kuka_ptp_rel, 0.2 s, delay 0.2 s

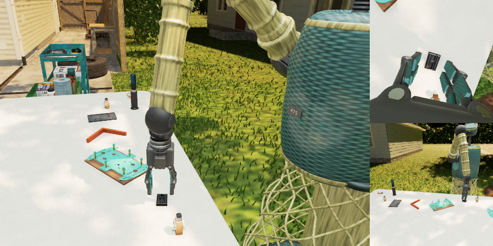R joints 133 -6 16 119 -30 -16 -32, 601 -63 58, 0 0 -100, -97 26 0, 56. Torso joints 631. Base. Camera 750 661 599, -27 -88 -40, -96 28 3

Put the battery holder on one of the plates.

PTP_REL {A1 -0.29, A2 -0.12, A3 -0.12, A4 -0.11, A5 -0.04, A6 0.21, A7 0.02}
